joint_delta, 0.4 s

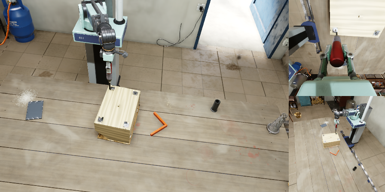R joints -24 105 37 37 0 -106 -68, 521 208 341, 0 0 -100, 100 3 0, 31. Torso joints 695. Base. Camera 1569 442 1339, -66 -1 -75, -10 99 8

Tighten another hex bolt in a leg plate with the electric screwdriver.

R500491499499500508500490 B500500500
